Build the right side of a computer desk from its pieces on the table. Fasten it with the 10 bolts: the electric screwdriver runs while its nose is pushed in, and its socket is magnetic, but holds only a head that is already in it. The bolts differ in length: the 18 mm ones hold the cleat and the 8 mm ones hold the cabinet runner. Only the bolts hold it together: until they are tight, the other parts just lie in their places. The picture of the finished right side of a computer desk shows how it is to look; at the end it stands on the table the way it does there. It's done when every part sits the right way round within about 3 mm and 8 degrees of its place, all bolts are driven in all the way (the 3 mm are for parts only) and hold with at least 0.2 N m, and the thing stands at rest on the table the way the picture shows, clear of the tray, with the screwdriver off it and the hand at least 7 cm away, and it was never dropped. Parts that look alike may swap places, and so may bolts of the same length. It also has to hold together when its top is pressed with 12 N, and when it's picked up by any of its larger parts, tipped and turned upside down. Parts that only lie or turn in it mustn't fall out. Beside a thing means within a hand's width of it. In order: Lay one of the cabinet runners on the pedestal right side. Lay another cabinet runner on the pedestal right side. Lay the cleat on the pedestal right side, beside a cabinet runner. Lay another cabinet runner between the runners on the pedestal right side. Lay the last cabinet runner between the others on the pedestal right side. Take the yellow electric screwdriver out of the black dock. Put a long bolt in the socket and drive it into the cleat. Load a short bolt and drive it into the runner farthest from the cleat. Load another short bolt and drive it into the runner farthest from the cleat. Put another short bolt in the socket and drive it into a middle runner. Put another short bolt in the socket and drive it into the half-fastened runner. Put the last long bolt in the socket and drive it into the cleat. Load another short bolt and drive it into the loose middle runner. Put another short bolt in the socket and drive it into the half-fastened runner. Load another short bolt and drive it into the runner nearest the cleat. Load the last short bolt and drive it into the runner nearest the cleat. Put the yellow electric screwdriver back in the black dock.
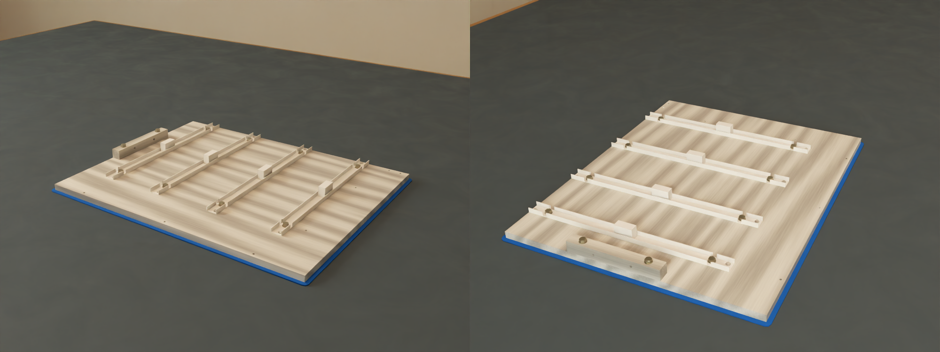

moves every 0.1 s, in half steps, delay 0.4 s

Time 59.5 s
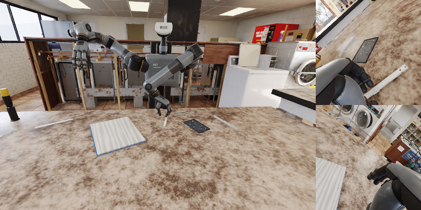C522 R397527467500600500510500400096t517487622i529606624m506607625r482607621e402495576 L512607477501600500402501519027t517475623i525432625m506432624r487460566e555508488

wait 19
L508504502
L522510506
L527516509
L527522509e512500499
L519524507502500501500
L509520504
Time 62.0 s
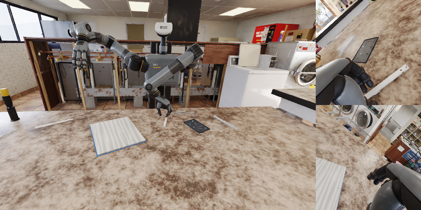C522 R397527467500600500510500400096t517487622i529606624m506607625r482607621e402495576 L514608477500600500402500519027t517475623i525432625m506432624r487460566e557508487

L502514501500500500500
hold
hold
hold
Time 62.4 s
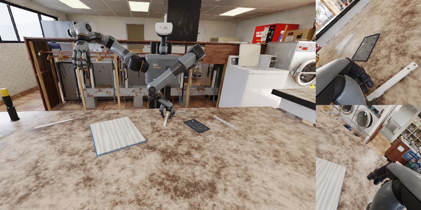C522 R397527467500600500510500400096t517487622i529606624m506607625r482607621e402495576 L518613479500600501402500519027t517475623i525432625m506432624r487460566e558509487

hold
L502500501t500497500i500503500m500503500
L502502501t500496500i500505500m500505500
L500504500t500496500i500505500
Lt500497500i500505500m500505500
Lt500497500i500505500m500505500
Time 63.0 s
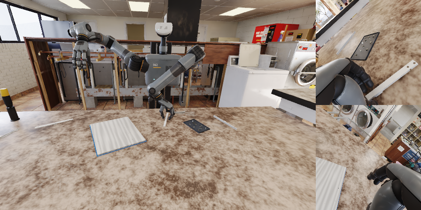C522 R397527467500600500510500400096t517487622i529606624m506607625r482607621e402495576 L518614479500600500402500519025t517474623i525432625m506433624r487460566e558510487

Lt500497500i499506500m500505500
Lt500497500i499506500m500505500
Lt500497500i499506500m500505500
Lt500501500m500503500
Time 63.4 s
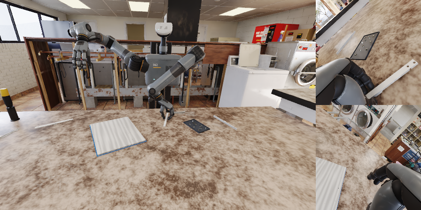C522 R397527467500600500510500400096t517487622i529606624m506607625r482607621e402495576 L518614479500600500402500519016t517470623i525437625m506438624r487460566e558510487

Lt500496499i500504498m500501499
Lt501490497i500505497m500503498r500500497
Lt501485495i500505497m500504497
Lt501486496r500500497
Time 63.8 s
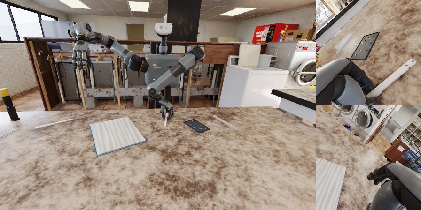C522 R397527467500600500510500400096t517487622i529606624m506607625r482607621e402495576 L518614479500600500402500519009t517469624i524442626m506443625r487460566e558510487

Li499507498m500505498r500500497
Lr500500497
Lr500500497
Lm500506497r500500497
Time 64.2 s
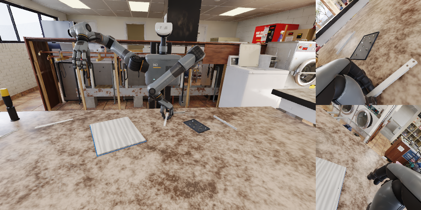C522 R397527467500600500510500400096t517487622i529606624m506607625r482607621e402495576 L518614479500600500402500519007t517467623i524443624m506443624r487460564e558510487

Lt502488497
Lr500499498
Lr500499498
hold
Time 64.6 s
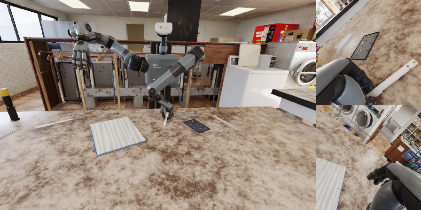C522 R397527467500600500510500400096t517487622i529606624m506607625r482607621e402495576 L518614479500600500402500519007t517467623i524443625m506443625r487459560e558510487

Lr500499499
hold
Lr500499499
hold
hold
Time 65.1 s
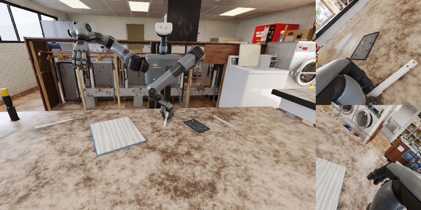C522 R397527467500600500510500400096t517487622i529606624m506607625r482607621e402495576 L518614479500600500402500519007t517467623i524443625m506443624r486457556e558510487

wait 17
Lm500505498
hold
hold
hold
hold
hold
hold
hold
hold
hold
hold
hold
hold
hold
hold
hold
Lt502487496
hold
hold
hold
hold
hold
Rm500498500
Rm500481498r501487501
Rm500453484r503461495
Ri500499500m500444461r505440469
Rm500461456r503450452
Rm500485469r501477454
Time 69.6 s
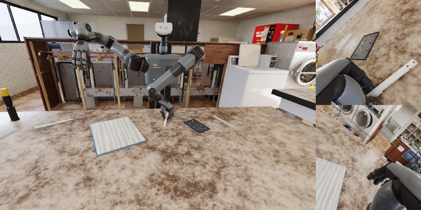C522 R397527467500600500510500400096t517487622i529606624m506605625r482606621e402495576 L518614479500600500402500519007t517467623i524443625m506443624r486457556e558510487

hold
Rm500500496
hold
Rm500500499
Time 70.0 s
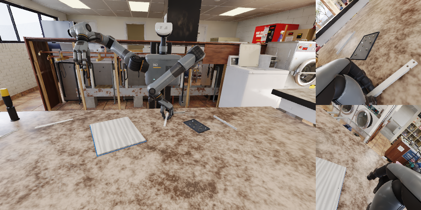C522 R397527467500600500510500400071t517487622i529605624m506545583r487541583e402495576 L518614479500600500402500519007t517467623i524443625m506443624r486457556e558510487

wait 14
R503500495496496498500t500505502i499490502 L499498502
R505502485490486497500t500511502i498484500 L498492504
R509508473481474498500t500511501i499485497 L499484502
R514514462471464499500t500510500i499489491 L498476499
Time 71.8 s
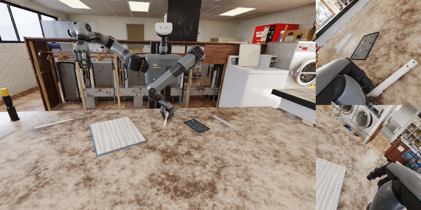C522 R397527467500600500510500400071t517487622i529605624m506544575r487541567e402495576 L518614479500600500402500519007t517467623i524443625m506443624r486457556e558510487

R519514456467456504500t500509495i499489485 L498468499
R525514452464454509500t500512488i499489488 L503462499
R529514454464456516500t500512485i499489494 L504458497501500503500
R534514457463456522500t500511489i499490499 L502454496502500505500
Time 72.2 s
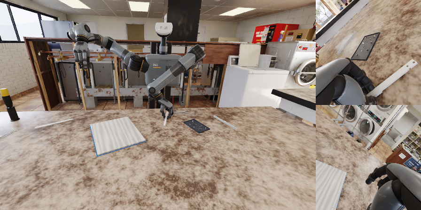C522 R399528463503599489524489404051t517498624i527587622m506544575r487541567e398501575 L517612479500600500402500519007t517467623i524443625m506443624r486457556e558508487

R535514459462460528500t500510495i499495500 L503452495506500512500
R534514463464464534500t500510498i499495499 L501454489508500520500
R536516466464466538500i500499500 L501458485510500525500
R540518468465468541500t501502499i500494498m500500499r500500499 L500464482513498528500
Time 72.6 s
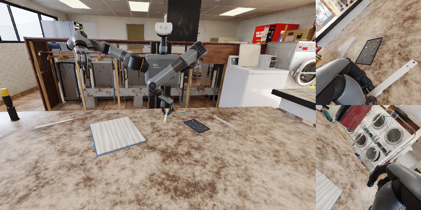C522 R403531453503594467552471420031t517512613i526575609m506544575r487541567e394507571 L517604479499600500402499519007t517467623i524443625m506443624r486457556e561504488

R543518472466470543500t501509497i499487495m500500497r500500497 L502470483516498532500
R543516476467474544500t502517494i499480490e491516487 L502474483516500532500
R545518480468476547500t502519493i499484492m500500497r500500497 L502476483514500531500
R547518481469476550500t499495503i501511506m500500502r500500502 L501480480513498533500
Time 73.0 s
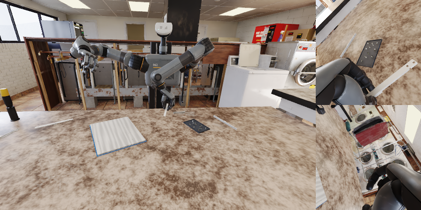C522 R411534443494581442580469448016t517524608i526567609m506544575r487541567e391512567 L517594477486599506403485519007t517467623i524443625m506443624r486457556e573499491

R546522482473478551500m500500503 L502480479513498533500
R548520483474478550500 L502480479513500533500
R550518489474476550500i500504501 L501480480513500533500
R548516492476476550500t500499500e497496479 L497480483514498531500
